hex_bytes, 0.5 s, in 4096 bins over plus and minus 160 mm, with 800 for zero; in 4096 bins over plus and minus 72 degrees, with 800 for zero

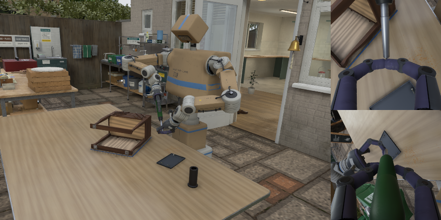R -19 428 1453, 16 70 -70, 3 70 71, 23, tips 0 -19 145, 0 20 146. L 2 531 1354, -41 70 58, 90 19 40, 0, tips 0 5 128, 0 -6 130. Base. Camera 654, 1 28 96, 100 -4 0

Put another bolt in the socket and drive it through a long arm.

8058018007F57F48BCEFE800800800800800800800800800800800800FF58007F4800800800800800800800
